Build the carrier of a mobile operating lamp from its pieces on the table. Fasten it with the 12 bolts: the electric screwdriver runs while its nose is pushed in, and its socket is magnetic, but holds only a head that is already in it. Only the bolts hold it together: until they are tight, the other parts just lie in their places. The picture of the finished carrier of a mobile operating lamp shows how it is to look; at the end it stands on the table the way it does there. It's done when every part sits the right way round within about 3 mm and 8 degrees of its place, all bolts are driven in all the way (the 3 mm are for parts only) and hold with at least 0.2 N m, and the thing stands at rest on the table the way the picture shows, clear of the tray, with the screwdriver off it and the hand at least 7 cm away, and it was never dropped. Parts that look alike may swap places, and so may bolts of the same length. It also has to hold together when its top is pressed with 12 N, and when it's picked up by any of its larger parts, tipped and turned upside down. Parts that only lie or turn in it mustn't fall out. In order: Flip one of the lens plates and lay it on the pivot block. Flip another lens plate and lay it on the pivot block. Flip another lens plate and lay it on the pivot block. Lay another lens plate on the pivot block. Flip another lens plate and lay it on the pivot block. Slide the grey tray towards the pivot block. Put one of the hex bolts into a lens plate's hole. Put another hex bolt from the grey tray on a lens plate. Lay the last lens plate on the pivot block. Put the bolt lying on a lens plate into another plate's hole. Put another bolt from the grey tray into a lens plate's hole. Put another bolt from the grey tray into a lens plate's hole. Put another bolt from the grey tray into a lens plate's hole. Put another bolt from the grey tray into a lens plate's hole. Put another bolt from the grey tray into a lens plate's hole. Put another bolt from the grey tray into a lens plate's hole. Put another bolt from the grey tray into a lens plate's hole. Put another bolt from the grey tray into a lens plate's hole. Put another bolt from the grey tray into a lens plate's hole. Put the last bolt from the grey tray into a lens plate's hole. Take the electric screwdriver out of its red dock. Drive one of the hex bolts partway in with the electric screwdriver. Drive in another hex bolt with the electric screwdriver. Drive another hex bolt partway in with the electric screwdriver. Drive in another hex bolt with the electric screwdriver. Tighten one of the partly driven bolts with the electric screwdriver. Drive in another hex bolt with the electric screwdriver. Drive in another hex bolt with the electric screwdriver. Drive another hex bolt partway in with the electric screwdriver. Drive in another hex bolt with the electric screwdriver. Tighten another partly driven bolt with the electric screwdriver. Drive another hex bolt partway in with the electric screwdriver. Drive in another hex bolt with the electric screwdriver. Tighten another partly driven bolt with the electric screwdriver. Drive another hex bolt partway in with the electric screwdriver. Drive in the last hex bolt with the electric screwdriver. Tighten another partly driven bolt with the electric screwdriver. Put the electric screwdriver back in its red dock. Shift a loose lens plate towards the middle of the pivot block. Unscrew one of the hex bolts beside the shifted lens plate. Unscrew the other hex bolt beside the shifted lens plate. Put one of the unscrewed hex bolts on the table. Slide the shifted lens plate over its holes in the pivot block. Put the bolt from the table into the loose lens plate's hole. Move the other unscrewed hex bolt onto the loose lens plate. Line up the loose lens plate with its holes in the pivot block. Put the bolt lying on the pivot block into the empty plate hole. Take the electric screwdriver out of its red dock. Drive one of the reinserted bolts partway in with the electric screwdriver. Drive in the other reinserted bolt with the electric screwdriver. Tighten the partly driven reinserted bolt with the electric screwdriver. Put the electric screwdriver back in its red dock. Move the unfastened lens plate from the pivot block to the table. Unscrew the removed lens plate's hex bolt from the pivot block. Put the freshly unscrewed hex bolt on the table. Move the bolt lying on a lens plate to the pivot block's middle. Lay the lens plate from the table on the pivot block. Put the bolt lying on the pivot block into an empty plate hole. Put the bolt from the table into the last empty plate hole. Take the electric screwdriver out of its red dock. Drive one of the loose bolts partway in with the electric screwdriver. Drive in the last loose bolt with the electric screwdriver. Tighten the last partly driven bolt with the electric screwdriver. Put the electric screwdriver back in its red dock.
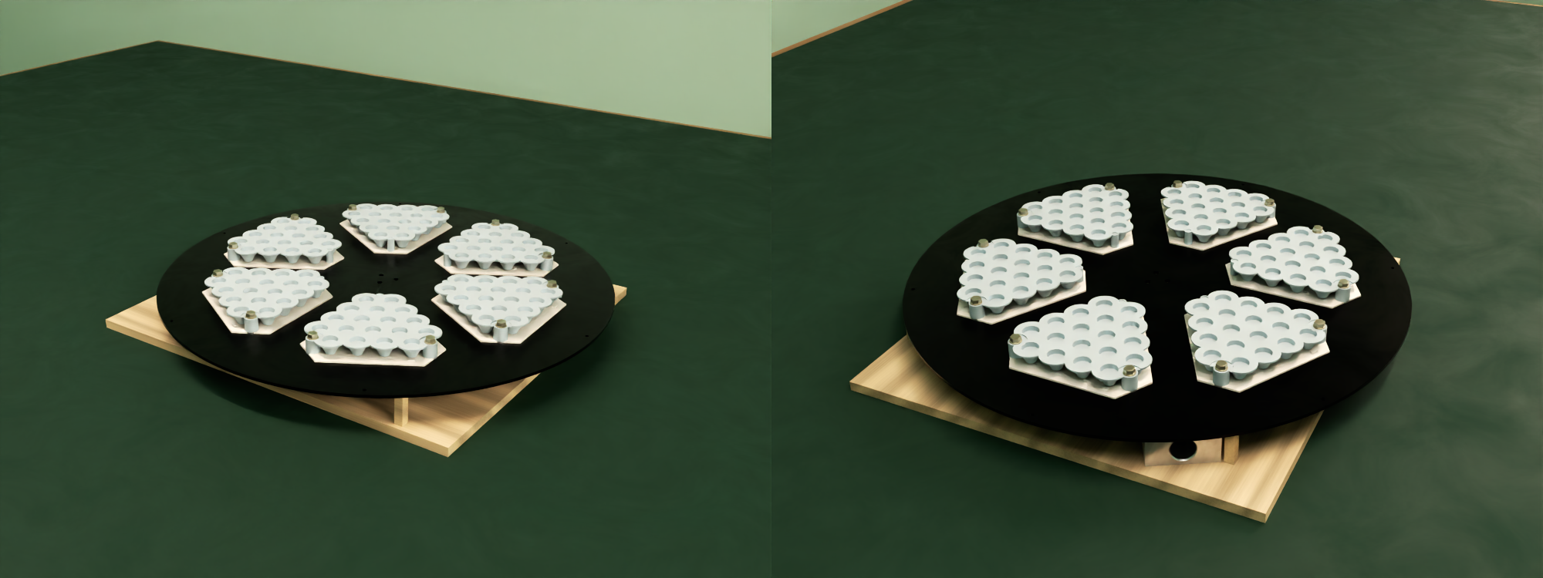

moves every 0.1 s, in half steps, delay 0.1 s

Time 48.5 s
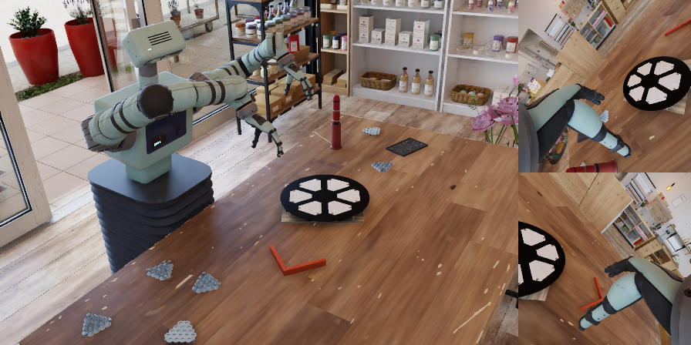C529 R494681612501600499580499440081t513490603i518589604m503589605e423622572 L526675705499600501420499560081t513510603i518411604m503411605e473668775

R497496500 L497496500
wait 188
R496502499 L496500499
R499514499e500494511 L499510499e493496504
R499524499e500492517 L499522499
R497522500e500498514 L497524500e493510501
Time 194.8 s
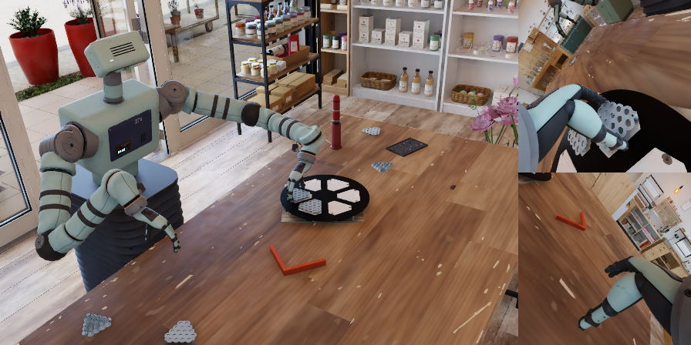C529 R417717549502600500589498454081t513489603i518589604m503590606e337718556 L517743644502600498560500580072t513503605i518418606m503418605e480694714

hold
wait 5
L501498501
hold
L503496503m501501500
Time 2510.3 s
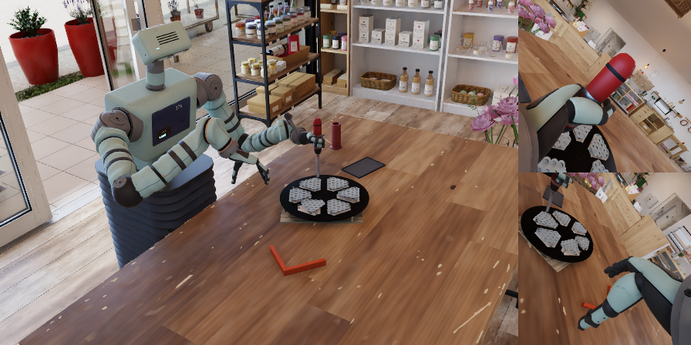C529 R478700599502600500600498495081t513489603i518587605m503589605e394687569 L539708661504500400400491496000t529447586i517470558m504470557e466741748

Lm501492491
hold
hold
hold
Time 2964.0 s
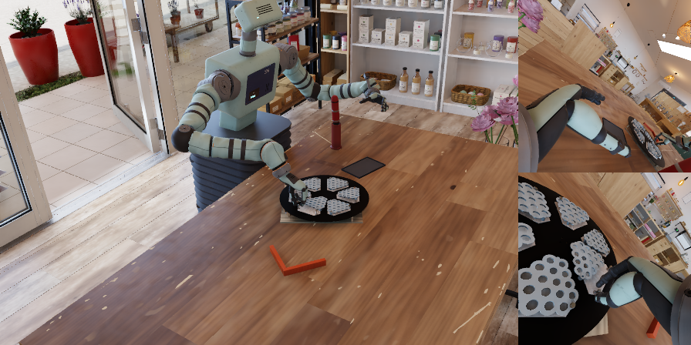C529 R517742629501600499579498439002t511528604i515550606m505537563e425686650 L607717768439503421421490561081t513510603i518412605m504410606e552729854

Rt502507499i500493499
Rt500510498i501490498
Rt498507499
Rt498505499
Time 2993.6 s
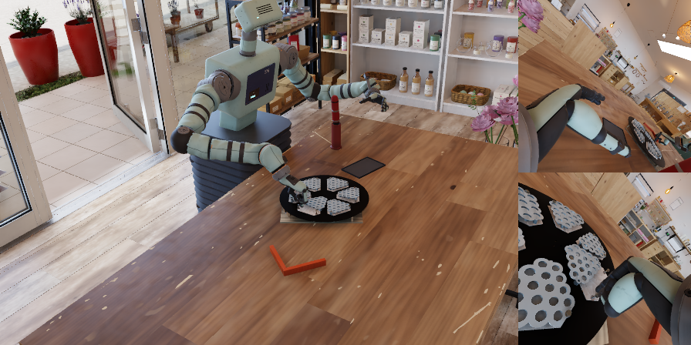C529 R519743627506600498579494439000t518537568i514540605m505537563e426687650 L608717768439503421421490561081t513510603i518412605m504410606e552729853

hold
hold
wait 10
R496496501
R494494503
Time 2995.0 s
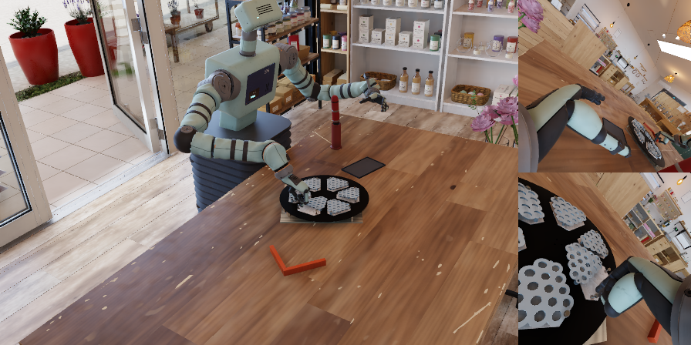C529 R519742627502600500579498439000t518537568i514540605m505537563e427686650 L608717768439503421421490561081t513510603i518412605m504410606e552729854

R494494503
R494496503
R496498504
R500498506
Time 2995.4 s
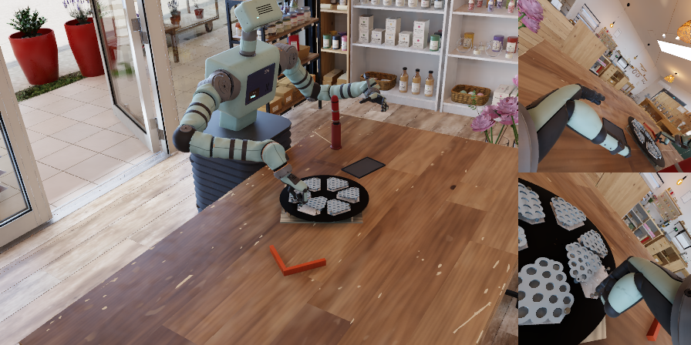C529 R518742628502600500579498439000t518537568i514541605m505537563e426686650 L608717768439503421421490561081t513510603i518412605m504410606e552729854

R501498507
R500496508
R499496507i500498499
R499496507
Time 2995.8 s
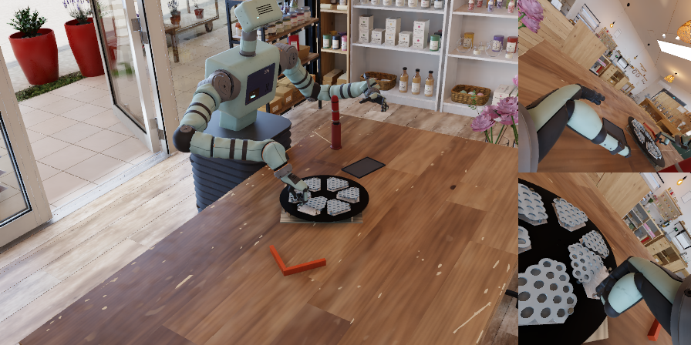C529 R518742629502600499579498439000t518537568i514541605m505537563e426686650 L608717768439503421421490561081t513510603i518412605m504410606e552729854

R497496508
R494496508i500500501
R494498508
R494498506
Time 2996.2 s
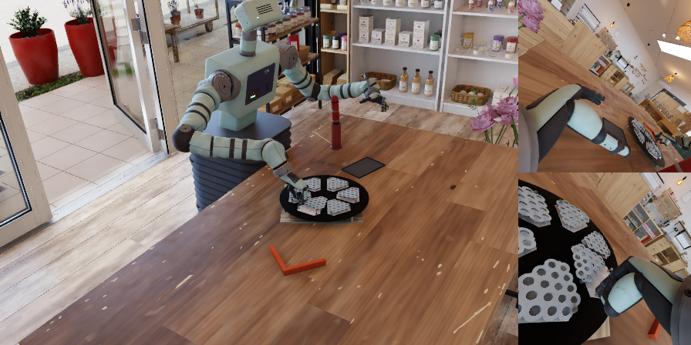C529 R518742630502600499579498439000t518537568i514540605m505537563e425686650 L607717768439503421421490561081t513510603i518412605m504410606e552729854

R493498504
R493496504
R494496503
R493496501
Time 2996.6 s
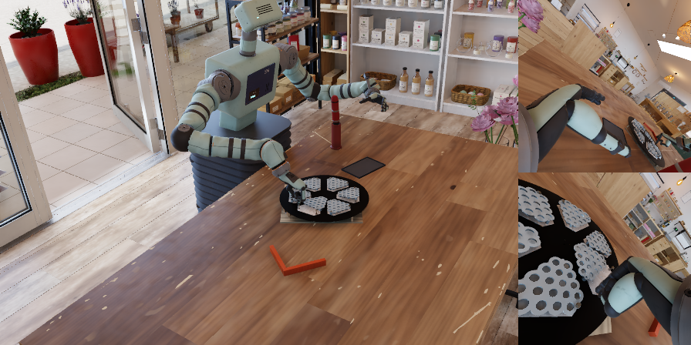C529 R517742631502600500579498439000t518537568i515539604m505537563e424685650 L607717768439503421421490561081t513510603i518412605m504410606e552729854

R492496500
R492498500
R493498499
R494496497
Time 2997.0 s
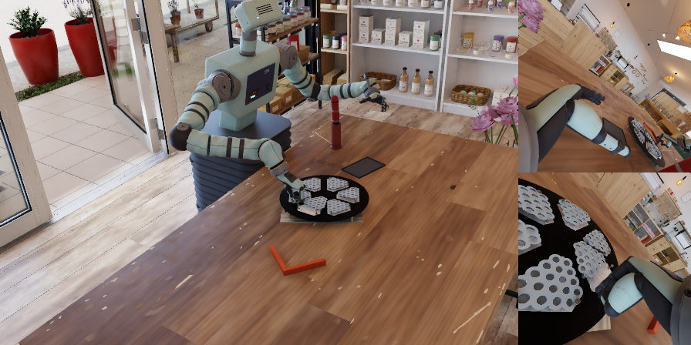C529 R515742631502600500579498439000t518537568i515539604m505537563e423684650 L607717768439503421421490561081t513510603i518412605m504410606e552729854

R496496499
hold
hold
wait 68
R497498500499500499500
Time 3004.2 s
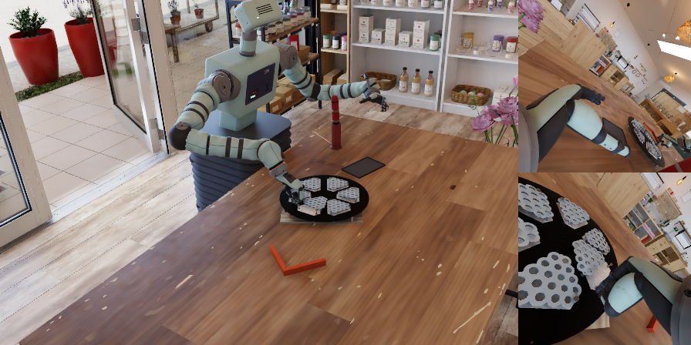C529 R515742630502600500579498439000t518537568i515539604m505537563e423684650 L607717768439503421421490561081t513510603i518412605m504410606e552729854

R497498500497500494500
R496498501496500490500
R496496501493500484500
R497496503492500480500
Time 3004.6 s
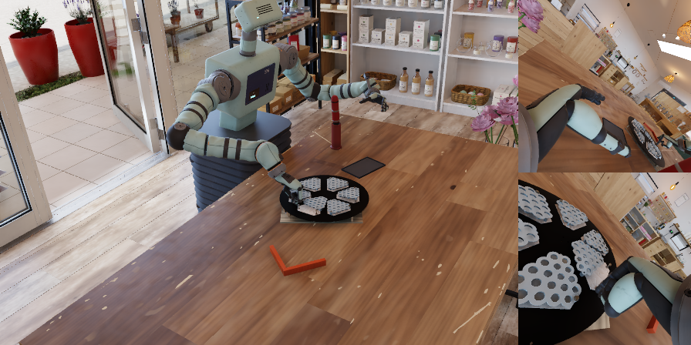C529 R515742630510599496579490439000t518537568i515539604m505537563e420684652 L608717768439503421421490561081t513510603i518412605m504410606e552729854

R496498504490500479500
R494500503489500477500
R494500503489500477500
R496500504490500479500
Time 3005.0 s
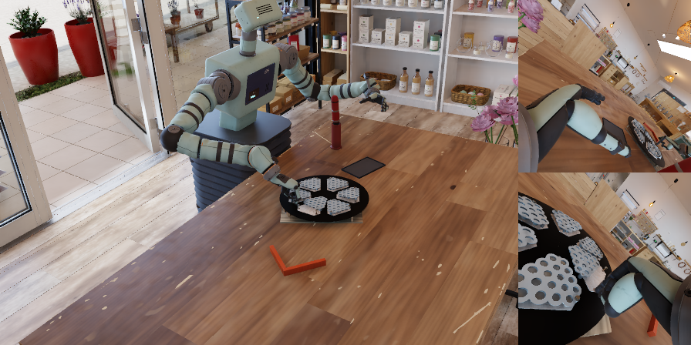C529 R514742630526596489576472441000t518537568i515539604m505537563e414688655 L607717768439503421421490561081t513510603i518412605m504410606e552729853

R494500503493500482500
R494500500494500486500
R497500500496500493500
hold
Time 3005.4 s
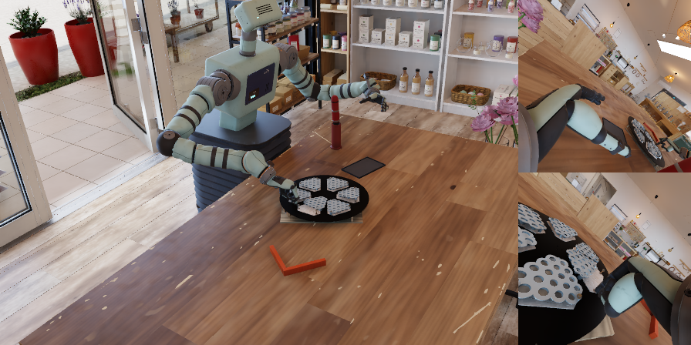C529 R514743630536592485572463442000t518537568i515539604m505537563e410694659 L607717768439503421421490561081t513510603i518412605m504410606e552729853

hold
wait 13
R500496500
R501496499
hold
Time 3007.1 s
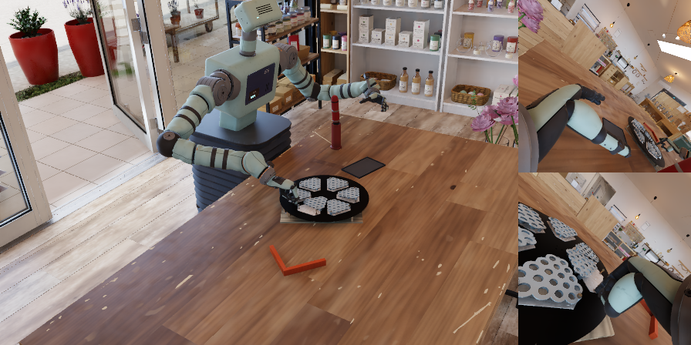C529 R514743630536592485572462442000t518537568i515539604m505537563e410694658 L607717768439503421421490561081t513510603i518412605m504410606e552729853

R499498499
R497496497
R497494497
R499496496
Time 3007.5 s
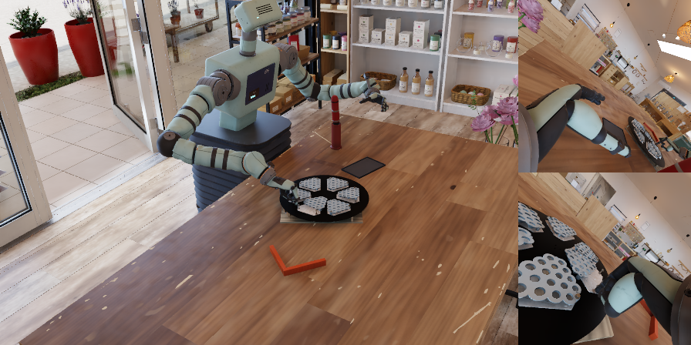C529 R514742629536592485572462442000t518537568i515539604m505537563e410693658 L607717768439503421421490561081t513510603i518412605m504410606e552729853

R500498494
R501498496
R504498496
R504496496
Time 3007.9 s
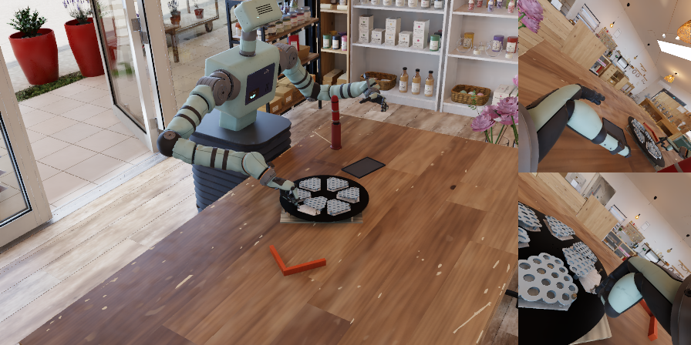C529 R514743628536592485572462442000t518537568i515538604m505537563e411693658 L607717768439503421421490561081t513510603i518412605m504410606e552729853

R504496499e507496496
R506496500
R506498500
R507498501
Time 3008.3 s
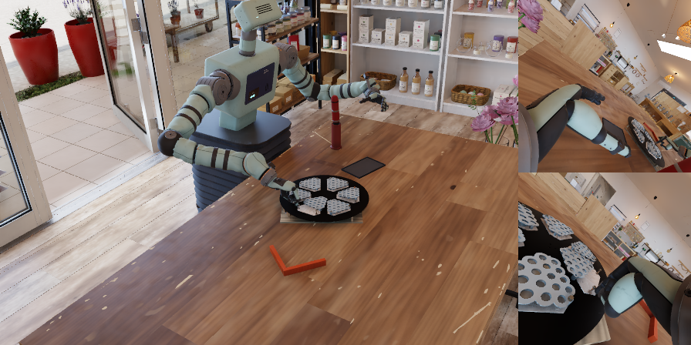C529 R515742627536592485572462442000t518537568i515537603m505537563e412693657 L607717768439503421421490561081t513510603i518412605m504410606e552729853

Ri499504501
R506498503i499504501
R506498506i499504501
R506498509
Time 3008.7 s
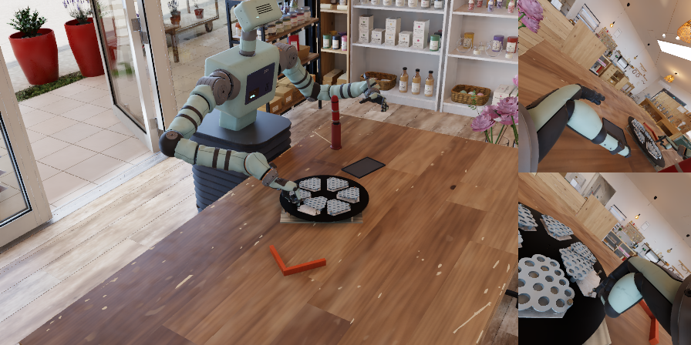C529 R516742627536592485572462442000t518537568i515540604m505537563e413693657 L607717768439503421421490561081t513510603i518412605m504410606e552729853

R503496509i499503501
R501496507
Ri499503501
Ri500501500
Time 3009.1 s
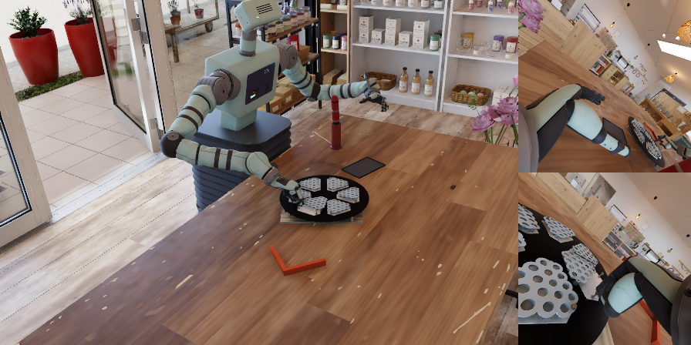C529 R517742628536592485572462442000t518537568i514543605m505537563e414694657 L607717768439503421421490561081t513510603i518412605m504410606e552729853

Ri500498499
Ri501497499
hold
hold
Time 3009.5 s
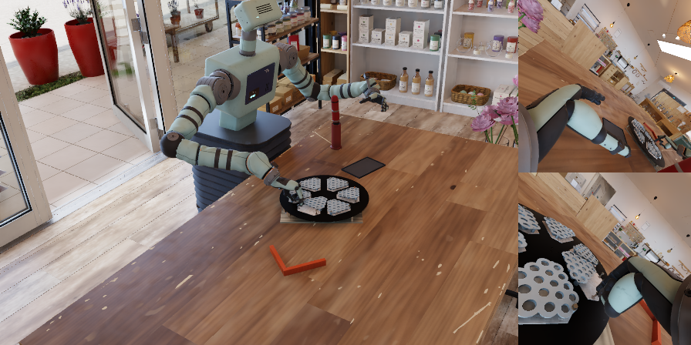C529 R517742628536592485572462442000t518537568i514542605m505537563e414694657 L608717768439503421421490561081t513510603i518412605m504410606e552729853

Ri500498499
Ri500497499
hold
Ri499501500
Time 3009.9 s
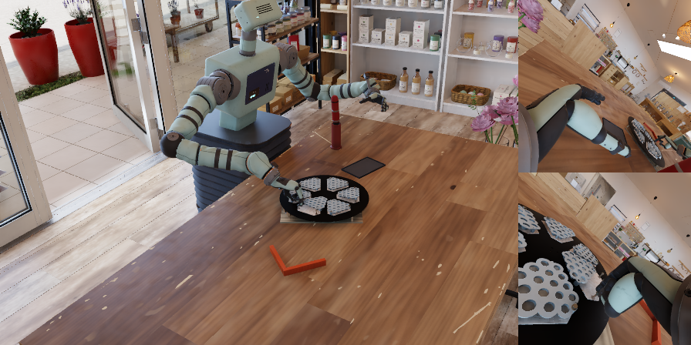C529 R517742628536592485572462442000t518537568i514542605m505537563e414694657 L608717768439503421421490561081t513510603i518412605m504410606e552729853

Ri500499500
hold
Ri500499500
Ri501496499
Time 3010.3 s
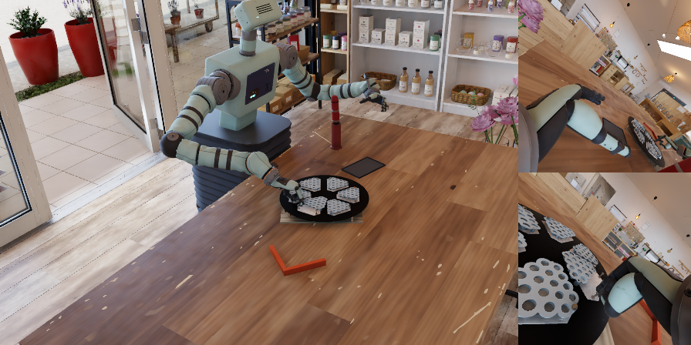C529 R517742628536592485572462442000t518537568i514542605m505537563e414694657 L607717768439503421421490561081t513510603i518412605m504410606e552729853

Ri501495498
hold
hold
Ri500497499
Ri500498499
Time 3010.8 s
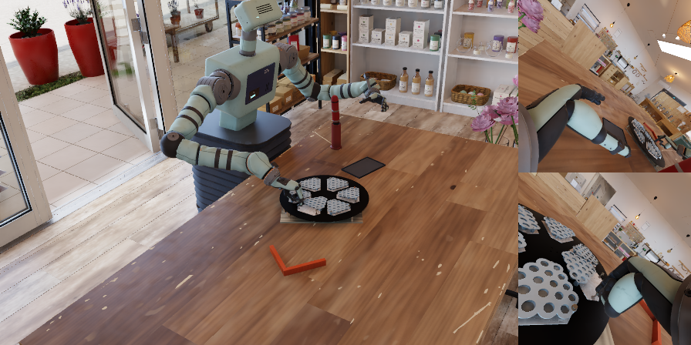C529 R517742628536592485572462442000t518537568i514541605m505537563e414694657 L608717768439503421421490561081t513510603i518412605m504410606e552729853

hold
Ri500497499
Ri500498499
hold
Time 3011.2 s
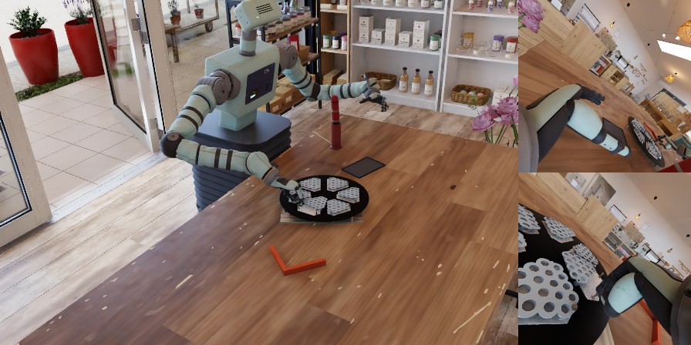C529 R517742628536592485572462442000t518537568i514541605m505537563e414694657 L608717768439503421421490561081t513510603i518412605m504410606e552729853

Ri500497499
Ri500499499
Ri500498499
Ri500497499
Ri501494497
